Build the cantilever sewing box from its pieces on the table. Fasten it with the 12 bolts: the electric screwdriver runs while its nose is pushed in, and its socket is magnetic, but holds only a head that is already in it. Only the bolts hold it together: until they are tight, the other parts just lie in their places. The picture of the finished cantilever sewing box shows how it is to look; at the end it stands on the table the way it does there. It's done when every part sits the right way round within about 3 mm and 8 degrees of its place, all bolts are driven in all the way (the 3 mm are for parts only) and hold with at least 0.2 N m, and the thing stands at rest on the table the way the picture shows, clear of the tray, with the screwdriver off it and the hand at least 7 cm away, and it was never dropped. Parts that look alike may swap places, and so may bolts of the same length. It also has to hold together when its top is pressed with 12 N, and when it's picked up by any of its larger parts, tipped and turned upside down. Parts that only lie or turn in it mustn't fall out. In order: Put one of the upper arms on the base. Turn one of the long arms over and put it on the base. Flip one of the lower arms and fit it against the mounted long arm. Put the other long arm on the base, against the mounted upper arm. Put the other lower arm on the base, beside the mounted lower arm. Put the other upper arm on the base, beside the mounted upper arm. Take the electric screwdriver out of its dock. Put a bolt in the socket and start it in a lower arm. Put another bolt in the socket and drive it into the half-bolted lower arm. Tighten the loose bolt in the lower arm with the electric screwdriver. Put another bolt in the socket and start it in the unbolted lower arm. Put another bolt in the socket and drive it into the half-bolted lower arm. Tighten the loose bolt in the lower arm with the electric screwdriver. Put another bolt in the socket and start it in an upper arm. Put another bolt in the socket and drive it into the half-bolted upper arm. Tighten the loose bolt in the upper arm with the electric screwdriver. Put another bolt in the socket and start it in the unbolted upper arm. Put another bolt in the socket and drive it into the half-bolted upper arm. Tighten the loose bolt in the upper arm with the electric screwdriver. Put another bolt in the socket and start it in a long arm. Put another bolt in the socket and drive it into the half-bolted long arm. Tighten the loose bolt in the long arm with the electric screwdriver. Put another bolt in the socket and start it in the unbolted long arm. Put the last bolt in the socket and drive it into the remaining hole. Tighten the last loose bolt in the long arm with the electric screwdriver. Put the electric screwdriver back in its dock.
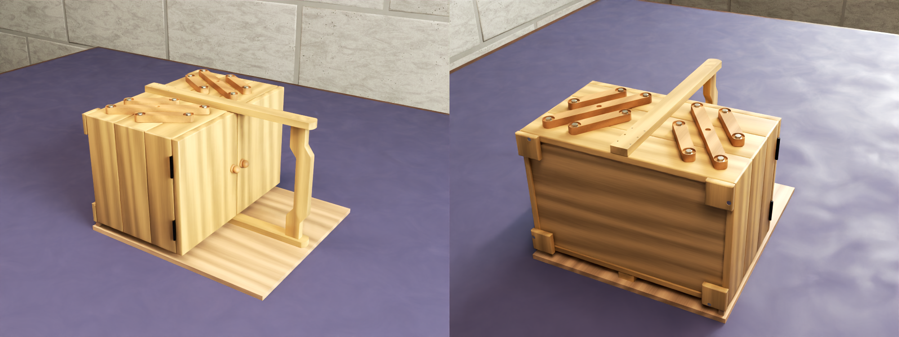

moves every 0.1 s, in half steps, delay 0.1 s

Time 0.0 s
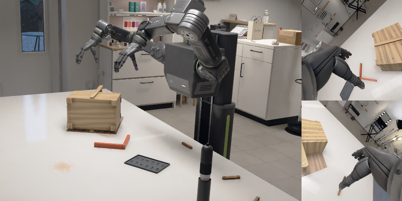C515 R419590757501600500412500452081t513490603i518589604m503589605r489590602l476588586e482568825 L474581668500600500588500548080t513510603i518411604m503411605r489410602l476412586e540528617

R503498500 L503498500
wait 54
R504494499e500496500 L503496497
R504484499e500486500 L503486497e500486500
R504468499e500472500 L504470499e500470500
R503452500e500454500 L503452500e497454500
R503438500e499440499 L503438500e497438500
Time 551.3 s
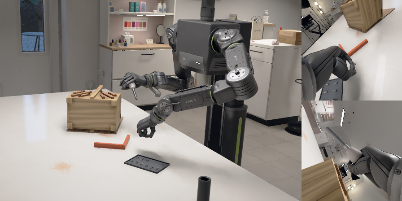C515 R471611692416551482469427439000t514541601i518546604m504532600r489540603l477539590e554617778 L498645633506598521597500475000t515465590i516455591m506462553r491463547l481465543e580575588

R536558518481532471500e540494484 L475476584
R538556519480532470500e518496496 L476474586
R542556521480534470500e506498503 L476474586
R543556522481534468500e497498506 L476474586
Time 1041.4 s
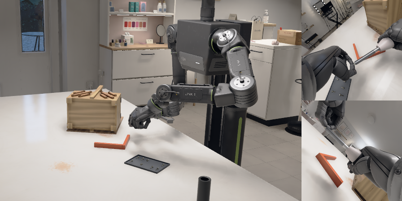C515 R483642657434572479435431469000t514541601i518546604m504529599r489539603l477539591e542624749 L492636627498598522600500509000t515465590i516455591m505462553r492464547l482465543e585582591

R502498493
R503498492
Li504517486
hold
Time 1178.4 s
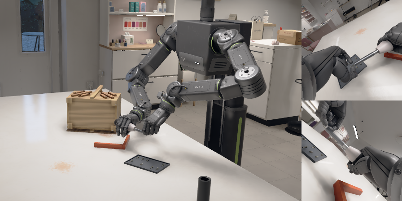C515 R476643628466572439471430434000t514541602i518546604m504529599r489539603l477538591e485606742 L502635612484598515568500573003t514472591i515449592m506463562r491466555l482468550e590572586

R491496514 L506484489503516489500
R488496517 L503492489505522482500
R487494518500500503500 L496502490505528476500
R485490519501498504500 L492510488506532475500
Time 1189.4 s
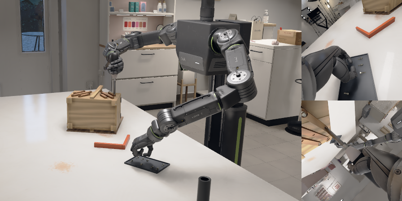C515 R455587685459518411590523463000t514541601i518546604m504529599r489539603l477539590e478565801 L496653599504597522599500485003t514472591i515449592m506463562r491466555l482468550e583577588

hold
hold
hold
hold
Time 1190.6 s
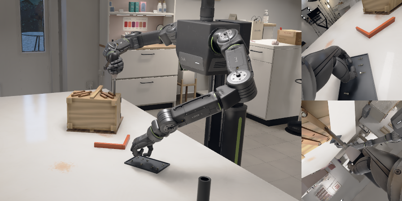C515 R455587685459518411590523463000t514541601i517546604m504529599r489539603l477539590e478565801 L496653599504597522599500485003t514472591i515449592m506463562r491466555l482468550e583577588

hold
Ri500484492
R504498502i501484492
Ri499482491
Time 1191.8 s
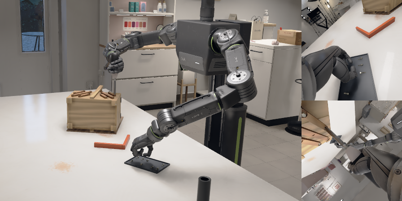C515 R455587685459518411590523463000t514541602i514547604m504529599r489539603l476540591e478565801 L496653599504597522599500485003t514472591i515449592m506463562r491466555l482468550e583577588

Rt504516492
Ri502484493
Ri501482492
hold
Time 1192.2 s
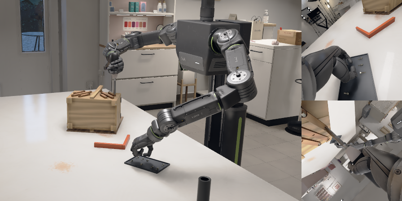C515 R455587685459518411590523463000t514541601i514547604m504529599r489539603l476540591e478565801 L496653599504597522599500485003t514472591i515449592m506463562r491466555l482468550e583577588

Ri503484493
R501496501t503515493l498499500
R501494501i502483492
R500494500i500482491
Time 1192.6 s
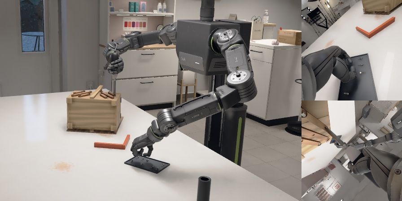C515 R455587685459518411590523463000t514541601i518547605m504529599r489539603l476540591e478565801 L496653599504597522599500485003t514472591i515449592m506463562r491466555l482468550e583577588

R500494500i499482491l499498499
hold
R501498501
R501500501
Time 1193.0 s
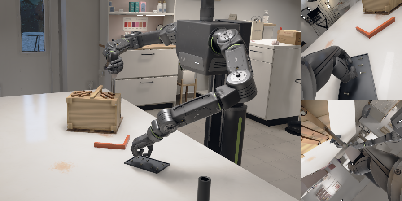C515 R454587685459518411590523463000t514541602i517547604m504529599r489539603l477540590e477565801 L496653599504597522599500485003t514472591i515449592m506463562r491466555l482468550e583577588

R501502501
hold
R503502503
R503500503503500500500
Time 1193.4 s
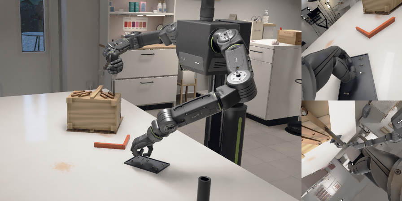C515 R454587684459518411590523463000t514541602i517547604m504529599r489539603l477540590e477565801 L496653599504597522599500485003t514472591i515449592m506463562r491466555l482468550e583577588

hold
hold
hold
Rm500498498
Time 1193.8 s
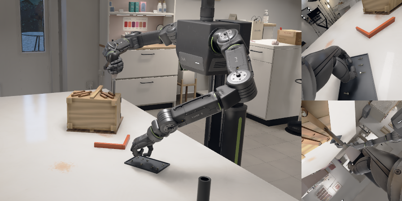C515 R454587685459519411590524464000t514541602i517547604m504529599r489539603l477540590e477565801 L496653599504597522599500485003t514472591i515449592m506463562r491466555l482468550e583577588

hold
hold
Rm500499499
R501496501m500499500
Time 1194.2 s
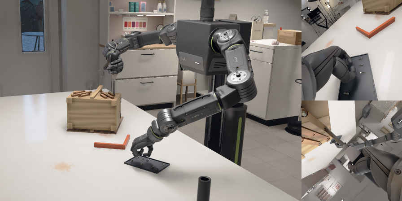C515 R454587685459519411590524464000t514541602i517547604m504529598r489539603l477540590e477565801 L496653599504597522599500485003t514472591i515449592m506463562r491466555l482468550e583577588

hold
R501494501l498499500
R501494501
hold
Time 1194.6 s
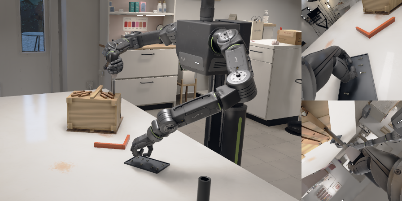C515 R454587684459519411590523463000t514541602i517547604m504530599r489539603l476540591e477565801 L496653599504597522599500485003t514472591i515449592m506463562r491466555l482468550e583577588

R503498503
R501500501
R501502501t502515493l499498500
R501502501
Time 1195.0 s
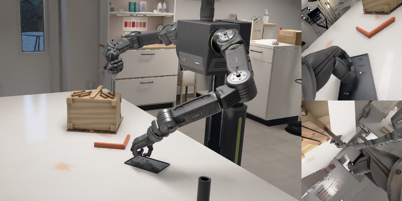C515 R454587684459519411590524463000t514541602i517547604m504530599r489539603l476540591e477565800 L496653599504597522599500485003t514472591i515449592m506463562r491466555l482468550e583577588

hold
R503500503
hold
hold
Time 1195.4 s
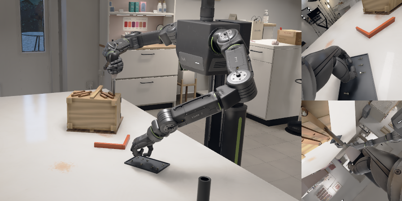C515 R454587684459519411590524464000t513541602i517547604m504530599r489539603l476540591e477565800 L496653599504597522599500485003t514472591i515449592m506463562r491466555l482468550e583577588

Rl500498499
hold
hold
hold
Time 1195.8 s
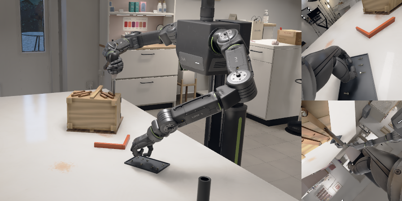C515 R454587684459519411590524464000t513541602i517547604m504530599r489539603l477539590e477565800 L496653599504597522599500485003t514472591i515449592m506463562r491466555l482468550e583577588

hold
hold
hold
hold
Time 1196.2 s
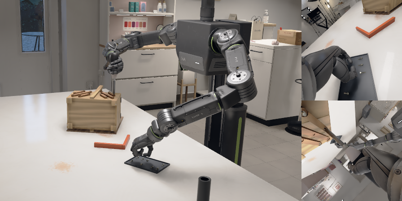C515 R454587684459519411590524464000t513541602i517547604m504530599r489539603l477539590e477565800 L496653599504597522599500485003t514472591i515449592m506463562r491466555l482468550e583577588

hold
R501498501
R501496501
R503494503l499499500
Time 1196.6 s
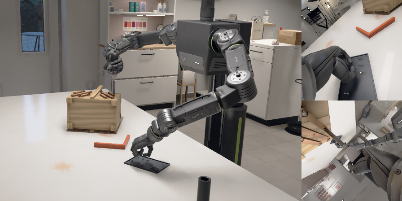C515 R454587684459519411590524464000t513541602i517547604m504530599r489539603l477539590e477565800 L496653599504597522599500485003t514472591i515449592m506463562r491466555l482468550e583577588

R504492504
R504494504i500482491
hold
R503500503
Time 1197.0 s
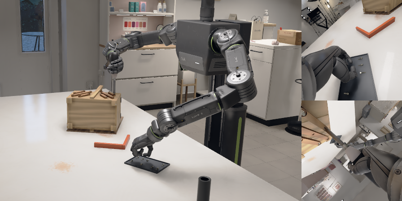C515 R455587685459519411590524463000t513541602i516547604m504530599r489539603l476540591e477565801 L496653599504597522599500485003t514472591i515449592m506463562r491466555l482468550e583577588

hold
R501502501
R501502501
hold
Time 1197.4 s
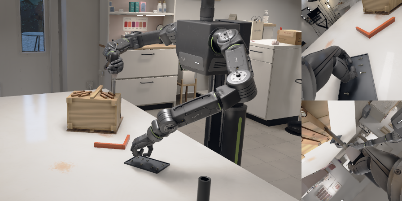C515 R455587685459519411590524463000t513541602i516547604m504530599r489539603l476540591e477565801 L496653599504597522599500485003t514472591i515449592m506463562r491466555l482468550e583577588

R503500503
hold
hold
hold
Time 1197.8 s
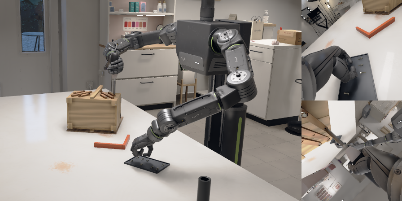C515 R455588685459519411590524463000t513541602i516547604m504530599r489539603l476540591e478565801 L496653599504597522599500485003t514472591i515449592m506463562r491466555l482468550e583577588

hold
Rm500498498
hold
hold
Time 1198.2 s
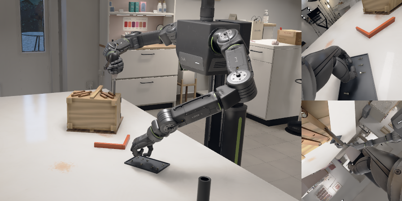C515 R455588685459519411590524463000t513541602i516547604m504529598r489539603l476540591e478565801 L496653599504597522599500485003t514472591i515449592m506463562r491466555l482468550e583577588

Rm500499500
hold
hold
hold
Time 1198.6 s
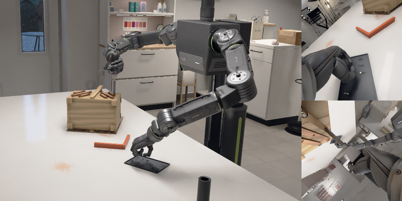C515 R455588685459519411590524463000t513541602i516547604m504530599r489539603l476540591e478565801 L496653599504597522599500485003t514472591i515449592m506463562r491466555l482468550e583577588

R501500501
R501502501
R501506501
R503508503
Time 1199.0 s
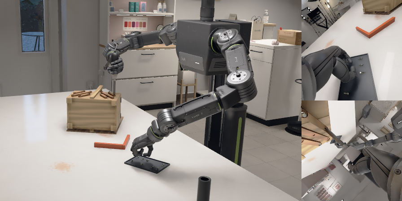C515 R455588685459519411590524464000t513541602i516547604m504530599r489539603l476540591e477565801 L496653599503597522599500485003t514472591i515449592m506463562r491466555l482468550e583577588

hold
hold
hold
R501504501
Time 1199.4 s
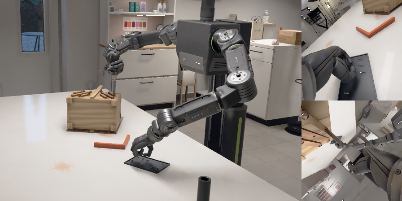C515 R455588685459519411590524464000t513541602i516547604m504530599r489539603l476540591e477565801 L496653599503597522599500485003t514472591i515449592m506463562r491466555l482468550e583577588

hold
hold
hold
Rl500498500
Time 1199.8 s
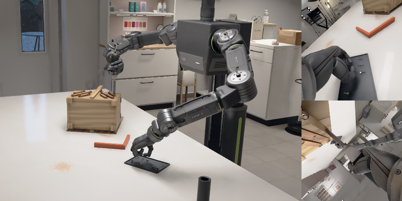C515 R455588685459519411590524464000t513541602i516547604m504530599r489539603l476540591e477565801 L496653599503597522599500485003t514472591i515449592m506463562r491466555l482468550e583577588

hold
R501504501
Rl501498499
hold
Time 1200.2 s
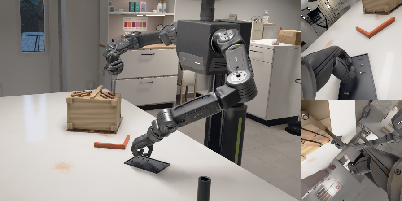C515 R455589685459519411590524464000t513541602i516547604m504530599r489539603l476539591e477565801 L496653599503597522599500485003t514472591i515449592m506463562r491466555l482468550e583577588

hold
R501504501
Rl500499500
Rm500498499
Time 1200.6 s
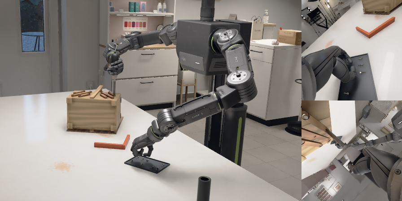C515 R455589685459519411590524464000t513541602i516547604m504530599r489539603l476539591e477565801 L496653599503597522599500485003t514472591i515449592m506463562r491466555l482468550e583577588

hold
hold
hold
R503504503
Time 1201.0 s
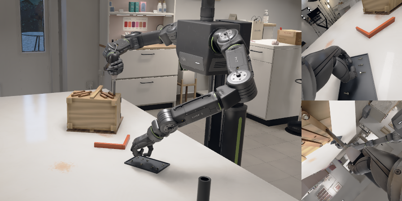C515 R455589685459519411590524464000t513541602i516546604m504529599r489539603l476539591e477565801 L496653599503597522599500485003t514472591i515449592m506463562r491466555l482468550e583577588

hold
hold
hold
hold
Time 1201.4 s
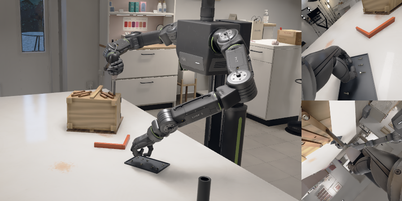C515 R455589685459519411590524464000t513541602i516546604m504529599r489539603l476539591e478565801 L496653599503597522599500485003t514472591i515449592m506463562r491466555l482468550e583577588

hold
hold
R501504501
hold
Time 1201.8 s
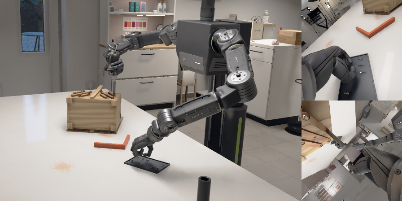C515 R455589685459519411590524464000t513541602i516546604m504529599r489539603l476539591e478565801 L496653599503597522599500485003t514472591i515449592m506463562r491466555l482468550e583577588

hold
hold
hold
R503504503
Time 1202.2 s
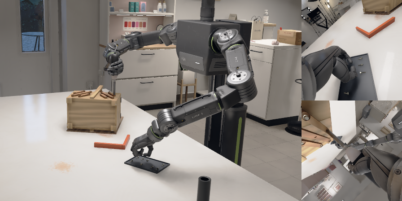C515 R455589685459519411590524464000t513541602i516546604m504529599r489539603l476539591e477566801 L496653599503597522599500485003t514472591i515449592m506463562r491466555l482468550e583577588

hold
hold
hold
hold
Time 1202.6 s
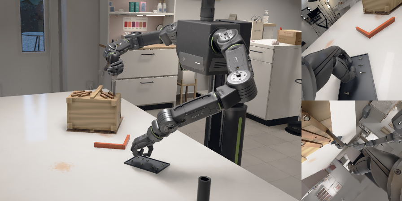C515 R455589685459519411590524464000t513540602i516546604m504529599r489539603l476539591e478566801 L496653599503597522599500485003t514472591i515449592m506463562r491466555l482468550e583577588

hold
hold
hold
R501504501
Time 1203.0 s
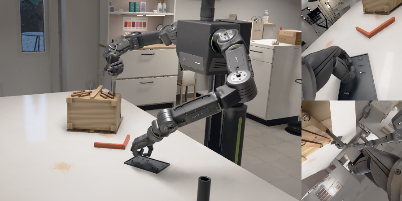C515 R455589685459519411590524464000t513540602i516546604m504529599r489539603l476539591e478566801 L496653599503597522599500485003t514472591i515449592m506463562r491466555l482468550e583577588

hold
hold
hold
hold
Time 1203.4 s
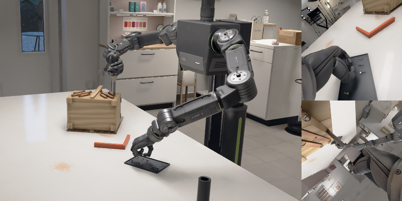C515 R455589685459519411590524464000t513541602i516546604m504529599r489539603l476539591e478566801 L496653599503597522599500485003t514472591i515449592m506463562r491466555l482468550e583577588

hold
hold
hold
R501504501
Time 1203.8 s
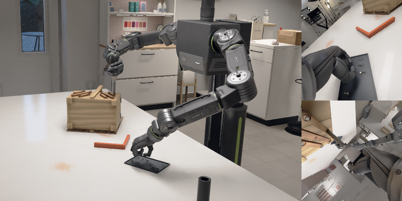C515 R455590685459519411590524464000t513541602i516546604m504529599r489539603l476539591e478566801 L496653599503597522599500485003t514472591i515449592m506463562r491466555l482468550e583577588

hold
hold
hold
R503504503
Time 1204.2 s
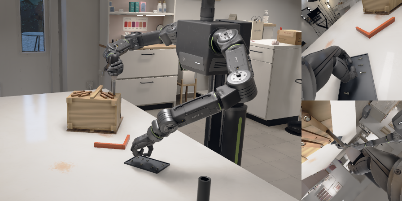C515 R455590685459519411590524464000t513541602i516546604m504529599r489539603l476539591e477566800 L496653599503597522599500485003t514472591i515449592m506463562r491466555l482468550e583577588

hold
hold
hold
R501502501499500501500
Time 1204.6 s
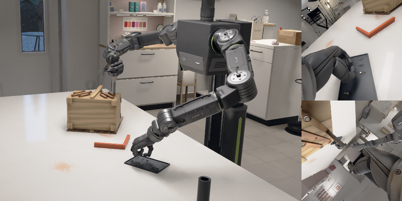C515 R455590685459520411590524464000t513540602i516546604m504529599r489539603l476539591e478566801 L496653599503597522599500485003t514472591i515449592m506463562r491466555l482468550e583577588

R501500501
R501498501
R501496501
R501494501
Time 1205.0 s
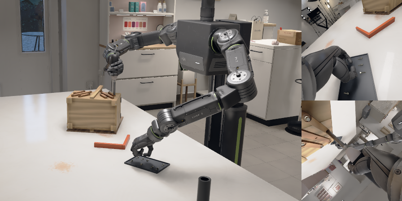C515 R455589685459519411590523464000t513540602i516546604m504529599r489539603l476539591e478566801 L496653599504597522599500485003t514472591i515449592m506463562r491466555l482468550e583577588

hold
hold
hold
hold
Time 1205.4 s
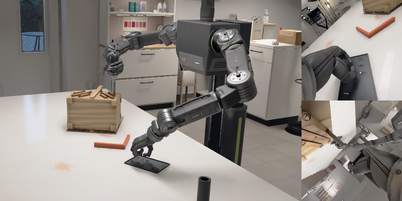C515 R455589685459519411590523464000t513540602i516546604m504529599r489539603l476539591e478566801 L496653599504597522599500485003t514472591i515449592m506463562r491466555l482468550e583577588

hold
hold
hold
R501496501
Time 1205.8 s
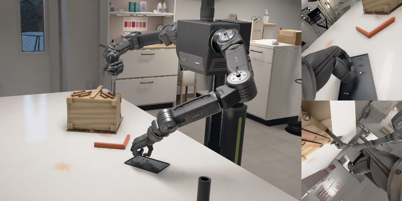C515 R455589685459519411590524464000t513540602i516546604m504529599r489539603l477539591e478566801 L496653599504597522599500485003t514472591i515449592m506463562r491466555l482468550e583577588

R501492501
R501490501
R501488501
hold
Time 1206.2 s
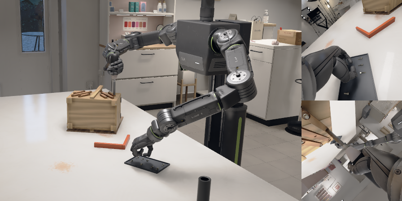C515 R454588685459519411590524464000t514540602i516546604m504529599r489539603l477539591e478565801 L495653599504597522599500485003t514472591i515449592m506463562r491466555l482468550e583577588

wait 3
Rt501516493
Rl499499500
hold
Rt502516492
hold
R503496500
R503494500
R503490503
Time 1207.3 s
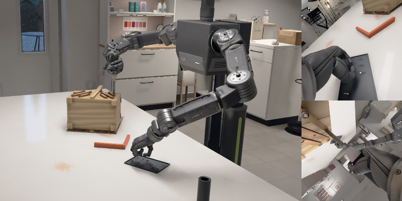C515 R454588685459518411590524464000t513540601i516546604m504529599r489539603l476540591e477565801 L496653599504597522599500485003t514472591i515449592m506463562r491466555l482468550e583577588

R501484504
R495480513
R487480527
R478486540
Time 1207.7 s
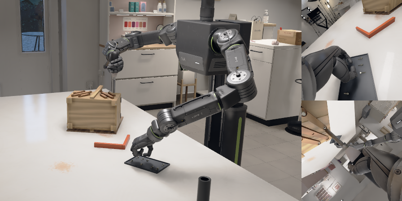C515 R454585686459519411590524464000t513540601i516546604m504529599r489539603l476540591e478564802 L496653599504597522599500485003t514472591i515449592m506463562r491466555l482468550e583577588

R472494552503500500500
R472500552
R478502543
R485504531
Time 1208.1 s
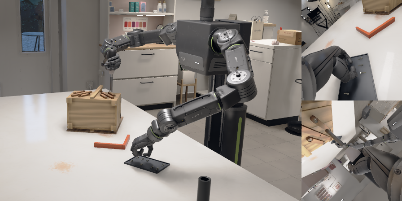C515 R449585693459519411590524464000t513540601i516546604m504529599r489539603l476540591e481561806 L496653599504597522599500485003t514472591i515449592m506463562r491466555l482468550e583577588

R494502517
hold
hold
hold
